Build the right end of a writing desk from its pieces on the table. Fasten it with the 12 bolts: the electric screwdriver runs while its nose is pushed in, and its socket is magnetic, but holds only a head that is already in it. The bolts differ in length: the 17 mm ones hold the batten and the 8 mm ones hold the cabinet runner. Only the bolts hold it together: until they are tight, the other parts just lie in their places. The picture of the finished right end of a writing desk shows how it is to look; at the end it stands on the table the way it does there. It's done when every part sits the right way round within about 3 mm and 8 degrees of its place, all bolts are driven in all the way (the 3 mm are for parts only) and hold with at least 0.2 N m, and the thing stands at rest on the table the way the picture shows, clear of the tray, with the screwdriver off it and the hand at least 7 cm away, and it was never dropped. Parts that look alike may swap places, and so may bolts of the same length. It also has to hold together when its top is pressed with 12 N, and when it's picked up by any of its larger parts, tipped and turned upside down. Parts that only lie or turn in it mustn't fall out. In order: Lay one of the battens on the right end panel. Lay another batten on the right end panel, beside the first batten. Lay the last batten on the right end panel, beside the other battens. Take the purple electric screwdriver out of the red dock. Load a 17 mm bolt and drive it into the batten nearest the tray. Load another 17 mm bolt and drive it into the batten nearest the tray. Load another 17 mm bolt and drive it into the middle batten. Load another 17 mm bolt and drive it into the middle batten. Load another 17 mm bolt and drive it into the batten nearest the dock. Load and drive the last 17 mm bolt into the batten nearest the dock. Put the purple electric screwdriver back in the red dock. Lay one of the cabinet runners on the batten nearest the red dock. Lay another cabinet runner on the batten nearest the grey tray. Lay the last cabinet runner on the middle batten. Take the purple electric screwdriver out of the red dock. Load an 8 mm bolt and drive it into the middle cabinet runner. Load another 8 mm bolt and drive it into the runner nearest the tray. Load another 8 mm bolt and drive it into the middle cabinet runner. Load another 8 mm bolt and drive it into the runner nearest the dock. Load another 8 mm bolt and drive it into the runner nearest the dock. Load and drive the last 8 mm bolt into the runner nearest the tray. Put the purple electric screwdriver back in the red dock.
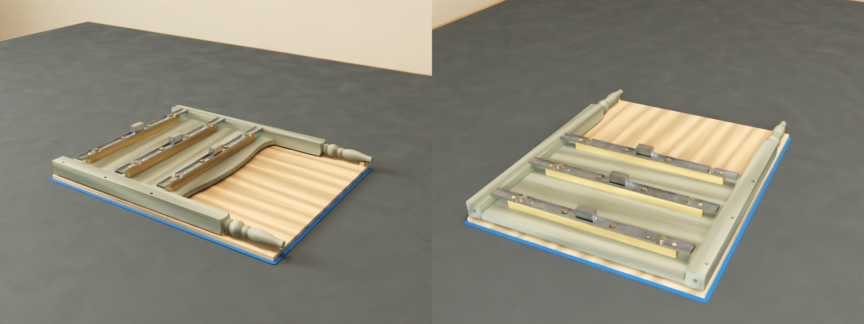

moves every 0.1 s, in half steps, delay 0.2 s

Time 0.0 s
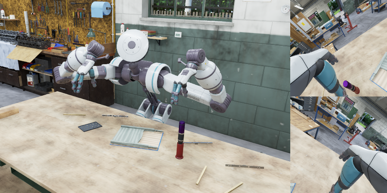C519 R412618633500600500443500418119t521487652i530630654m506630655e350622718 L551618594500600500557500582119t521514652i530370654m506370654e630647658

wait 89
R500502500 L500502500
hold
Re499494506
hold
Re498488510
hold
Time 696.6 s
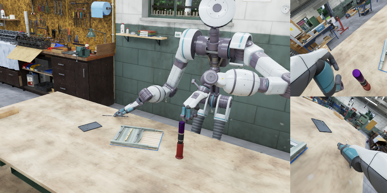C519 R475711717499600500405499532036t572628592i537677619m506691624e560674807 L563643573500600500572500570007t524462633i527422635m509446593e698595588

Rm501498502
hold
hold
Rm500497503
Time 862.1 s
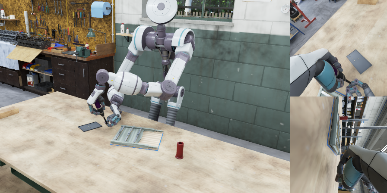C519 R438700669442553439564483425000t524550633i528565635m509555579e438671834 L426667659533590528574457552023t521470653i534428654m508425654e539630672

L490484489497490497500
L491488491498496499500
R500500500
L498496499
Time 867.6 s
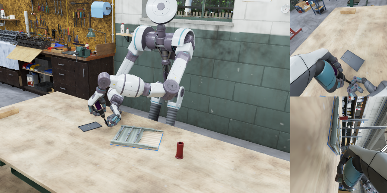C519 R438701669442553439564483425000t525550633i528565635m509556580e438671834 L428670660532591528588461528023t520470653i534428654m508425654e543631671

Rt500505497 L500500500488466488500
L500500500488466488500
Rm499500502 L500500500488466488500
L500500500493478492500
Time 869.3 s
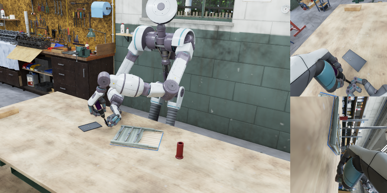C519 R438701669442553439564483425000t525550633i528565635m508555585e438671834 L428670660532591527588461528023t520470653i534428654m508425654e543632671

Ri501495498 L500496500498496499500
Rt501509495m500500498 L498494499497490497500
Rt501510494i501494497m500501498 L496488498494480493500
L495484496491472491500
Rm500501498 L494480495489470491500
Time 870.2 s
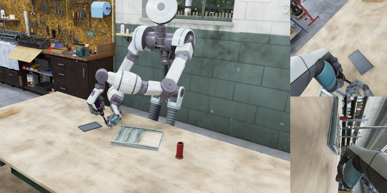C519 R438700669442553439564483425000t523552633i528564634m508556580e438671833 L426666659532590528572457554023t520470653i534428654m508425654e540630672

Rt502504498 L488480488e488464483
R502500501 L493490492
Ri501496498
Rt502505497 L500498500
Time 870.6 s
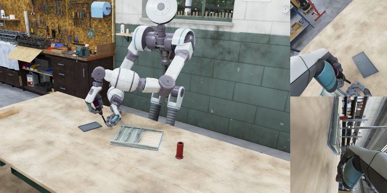C519 R438701669442553439564483425000t523551633i528564635m508555584e438671833 L424663657532590528565457562023t520470653i534428654m508425654e536623669

Rt502506497i501495498m500500499
Rt502505497
hold
Rt501505498i500497499
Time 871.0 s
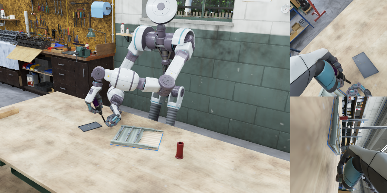C519 R438701669442553439564483425000t523551634i528564635m508555583e438671833 L424663656532590528565457562023t520470653i534428654m508425654e536623669

Rm500500501
hold
Rt501503498i500498499m500500502
Ri500499499m500500503
Rm500500504
Rt502504498i501498499
Rt502506497i501496498m501500500 Lt505463487
Ri501495498m500500498
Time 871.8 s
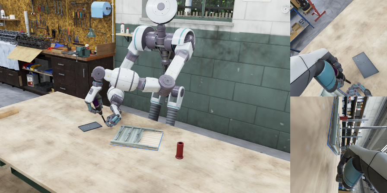C519 R438701669442553439564483425000t523552633i528564635m508555587e438671833 L424663656532590528565457562023t520470653i534428654m508425654e536623669

Rm500500497
Rt501505497i500496498m500500497
Rt501504498i500498499m500500499
Rm500500501
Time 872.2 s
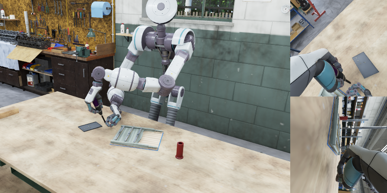C519 R438701669442553439564483425000t523551634i528564635m509555585e438671833 L424663656532590528565457562023t521470653i534428654m508425654e536623669

Rt502504498m500500502
hold
hold
hold
hold
hold
hold
hold
hold
hold
hold
Lt504463487
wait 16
R501498503 L500494500
R506494507t501501498i500500499m500500502 L503486499
R509490513499502497500t501496499i499505500m500500503 L506476496
R510484518499508493500t501493500i499508501 L517466488497500503500
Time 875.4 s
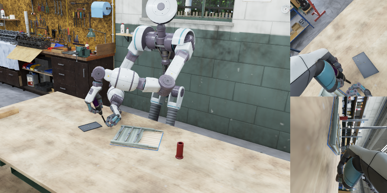C519 R438700669442553439564483425000t523552634i528564635m509555586e438671834 L424663656532590528565457562023t521470653i534428654m508425654e536623669

R504482521500516489500t501493500i499508501m500500503 L529458480495500506500
R493484521499524482500m500500503 L546462466491500511500
R478490519499532478500t500498500 L562474456487500514500e584504470
R467494516499538473500m500500502 L575492446483500519500
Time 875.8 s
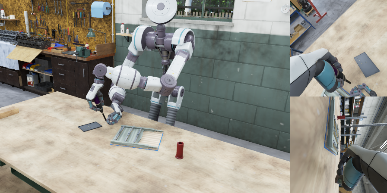C519 R439698673441556442558480421000t524546633i527571636m509555589e443673837 L427657654530592526566460563023t521470653i534428654m508425654e540622666

R459496512500542471500m500500502 L579502441479500521500
R457498511500544471500 L580512444481498522500
R456498511500544471500 L574516448482498520500
R455500512498544471500e564516461 L562524456484500515500e598516501
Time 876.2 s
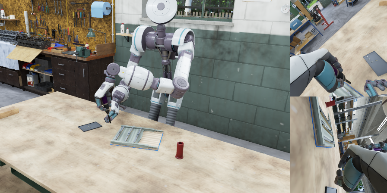C519 R432697677440568457532470410000t524544633i527573636m509554592e459680836 L441655643518597514570477567023t521470653i534428654m508425654e561625661

R454500514498544471500e525506465 L549528465488500512500
R452500513501544470500e498500466 L530524476
R452504513501544470500e483498464 L516520490498500504500
R450504513501544470500e471494467 L504510495
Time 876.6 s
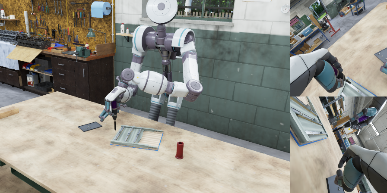C519 R422697680448582476491467406000t524544633i527573636m509554593e471683827 L455660632505600502572495569023t521470653i534428654m508425654e584630662

R450506513501544470500e462492467
R450502513500544471500e467492465
R452506513501542470500e470492464
R452504513499542469500e473490463
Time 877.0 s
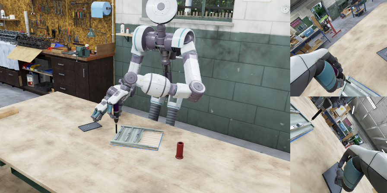C519 R412699684463592490455473415000t524544633i527573636m509554593e464682820 L456662631504600502572496569023t521470653i534428654m508425654e586630663

R450502513499542469500e467488465
R452506513500540471500e467486465
R454510514501538474500
R459514512499532478500e495496467
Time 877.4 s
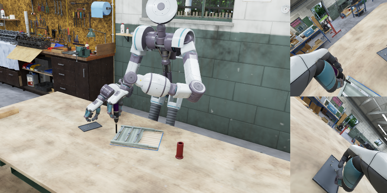C519 R403700687483599498427486434000t524544633i527573636m509554593e458680813 L456663631504600502572496569023t521470653i534428654m508425654e586630663

R470520508499524482500e482494481
R479520508500514489500e472492498
R487516505502506496500e475490506
R495510502
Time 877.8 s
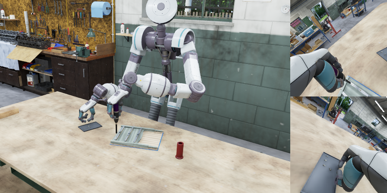C519 R396704689498600499414498450000t524544633i527573636m509554593e456679809 L456663631504600502572496569023t521470653i534428654m508425654e586631663

hold
hold
hold
hold
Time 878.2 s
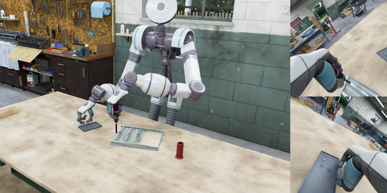C519 R395706690499600500412500452000t524544633i527573636m509554593e453678809 L456663631504600502572496569023t521470653i534428654m508425654e586630663

hold
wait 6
L499500502
L499506502
L499512502
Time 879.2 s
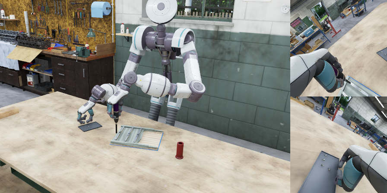C519 R395706690499600500412499452000t524544633i527573636m509554593e453678809 L456663631504600502572496569023t521470653i534428654m508425654e586630663

L500518500
L499516502
L499512502
L499506502
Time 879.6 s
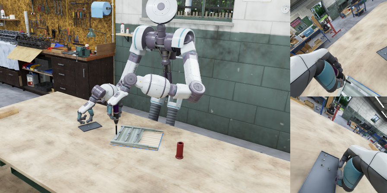C519 R395706690499600500412499452000t524544633i527573636m509554593e453678809 L456666631504600502572496569023t521470653i534428654m508425654e586632664

L502502501
hold
hold
hold
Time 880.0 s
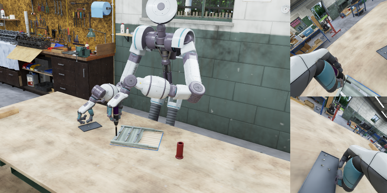C519 R395706690499600500412499452000t524544633i527573636m509554593e453678809 L456668632504600502572496569023t521470653i534428654m508425654e586632664

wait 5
L500498500
L500500500
L500502500
L500504500
L500506500
L500506500
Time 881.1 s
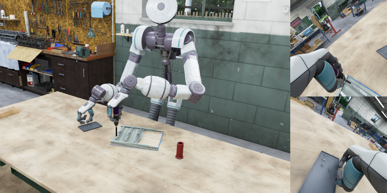C519 R395706690499600500412499452000t524544633i527573636m509554593e453678809 L456668631504600502572496569023t521470653i534428654m508425654e586633664

L500498500
hold
hold
hold
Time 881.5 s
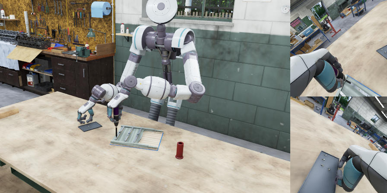C519 R395706690499600500412499452000t524544633i527573636m509554593e453678809 L456669632504600502572496569023t521470653i534428654m508425654e586633664

Lt503463487
hold
hold
hold
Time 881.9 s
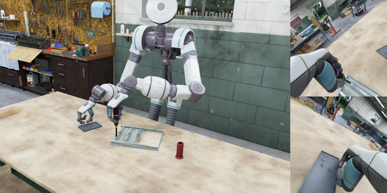C519 R395706690499600500412499452000t524544633i527573636m509554593e453678809 L456669631504600502572496569023t521470653i534428654m508425654e586633664

L501498498t504463487
L502498496
L502498496
L503498497
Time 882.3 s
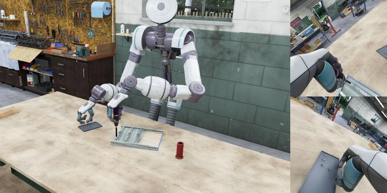C519 R395706690499600500412499452000t524544633i527573636m509554593e453678809 L456669631504600502572496569023t520470653i534428654m508425654e586633664

L504498500
L504498502
L501500503
L500500504
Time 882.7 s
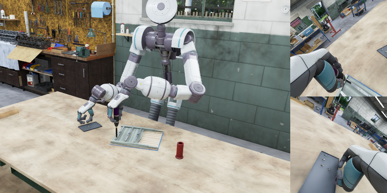C519 R395706690499600500412499452000t524544633i527573636m509554593e453678809 L457669631504600502572496569023t520470653i534428654m508425654e587633664

L498500504
L498498504
L497498503
L496498500
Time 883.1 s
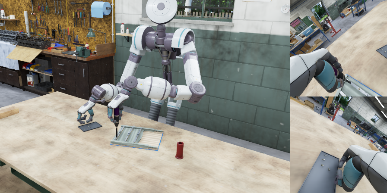C519 R395706690499600500412499452000t524544633i527573636m509554593e453678809 L457670631504600502572496569023t520470653i534428654m508425654e587633665

L496500498
L499500497
hold
L502500496
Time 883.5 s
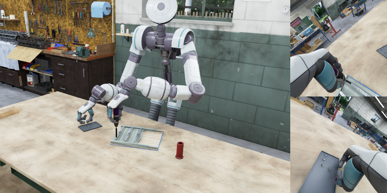C519 R395706690499600500412499452000t524544633i527573636m509554593e453678809 L456670631504600501572496569023t520470653i534428654m508425654e586633665

hold
L503498499
L502498501
L501498503
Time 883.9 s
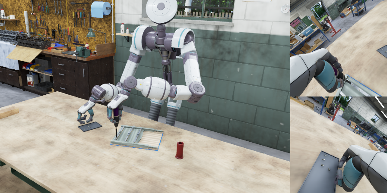C519 R395706690499600500412499452000t524544633i527573636m509554593e453678809 L456670631504600502572496569023t520470653i534428654m508425654e586633665

hold
hold
hold
hold
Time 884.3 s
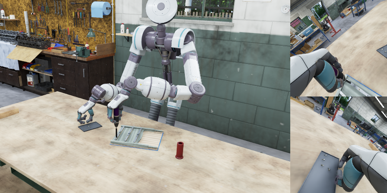C519 R395706690499600500412499452000t524544633i527573636m509554593e453678809 L456670631504600502572496569023t520470653i534428654m508425654e586633665

hold
L500500500
L500504500
L500506500
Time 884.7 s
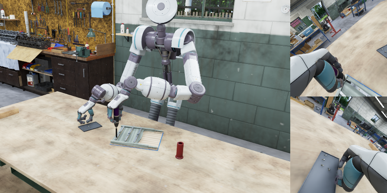C519 R395706690499600500412499452000t524544633i527573636m509554593e453677809 L456670631504600501572496569023t520470653i534428654m508425654e586633665

hold
L502506501
L502506501
hold
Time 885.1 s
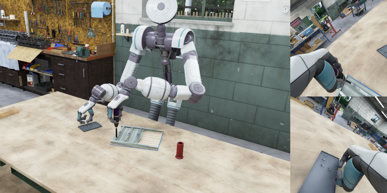C519 R395706690499600500412499452000t524544633i527573636m509554593e453677809 L456670631504600501572496569023t520470653i534428654m508425654e586634665

L500506500
hold
hold
L500506500
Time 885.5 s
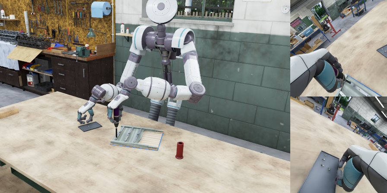C519 R395706690499600500412499452000t524544633i527573636m509554593e453678809 L456670631503600501572497569023t520470653i534428654m508425654e586634665

hold
L502508501
hold
hold
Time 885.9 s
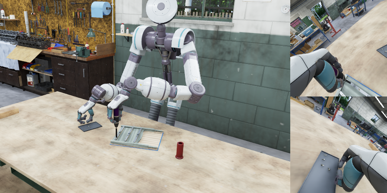C519 R395706690499600500412499452000t524544633i527573636m509554593e453678809 L456671631504600501572497569023t520470653i534428654m508425654e586634665

L500506500
hold
hold
hold
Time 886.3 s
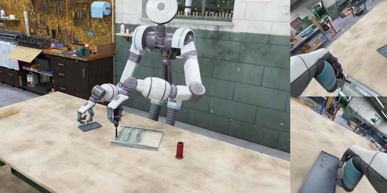C519 R395706690499600500412499452000t524544633i527573636m509554593e453678809 L456671631503600501572497569023t520470653i534428654m508425654e586634665

hold
hold
hold
hold
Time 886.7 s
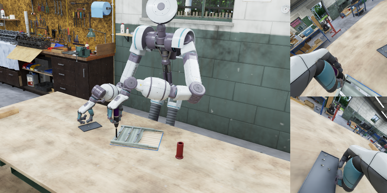C519 R395706690499600500412499452000t524544633i527573636m509554593e453678809 L456671631504600501572497569023t520470653i534428654m508425654e586634665

hold
L502508501
hold
L500508500
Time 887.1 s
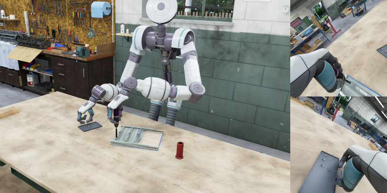C519 R395706690499600500412499452000t524544633i527573636m509554593e453677809 L456671631504600501572497569023t520470653i534428654m508425654e586634665

L500508500
hold
L502510501
hold
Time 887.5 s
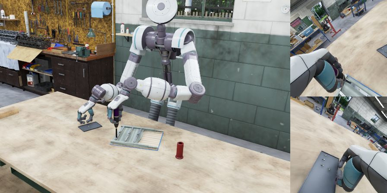C519 R395706690499600500412499452000t524544633i527573636m509554593e453677809 L456671631504600501572497569023t520470653i534428654m508425654e586634665

hold
hold
hold
L500510500
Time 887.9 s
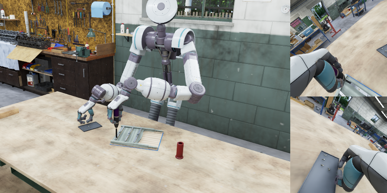C519 R395706690499600500412499452000t524544633i527573636m509554593e453678809 L456671631503600501572497569023t520470653i534428654m508425654e586634665

hold
hold
hold
L502510501
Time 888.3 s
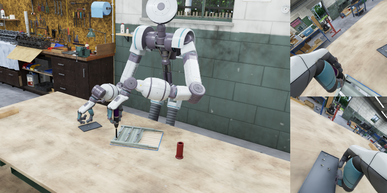C519 R395706690499600500412499452000t524544633i527573636m509554593e453678809 L456672631504600501572497569023t520470653i534428654m508425654e586634665

Lt504463487
Lt498463487i496519493
hold
hold
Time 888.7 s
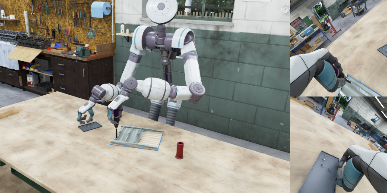C519 R395706690499600500412499452000t524544633i527573636m509554593e453678809 L457672631504600501571497570023t524470653i534427654m508426654e586634665

Li497518493
hold
L502512501i497517493
hold
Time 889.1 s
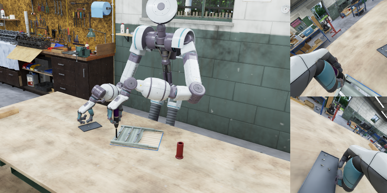C519 R395706690499600500412499452000t524544633i527573636m509554593e453678809 L456672631503600501572497570023t522470653i533428654m508426654e586634665

hold
L500510500
Le468590571
L502506501t501463487
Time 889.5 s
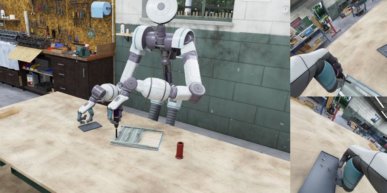C519 R395706690499600500412499452000t524544633i527573636m509554593e453677809 L456672631503600501572497569023t521470653i534428654m508426654e586634665

L504506502
L501492498t504464488i497517493m500517492
L502490501
L502486501
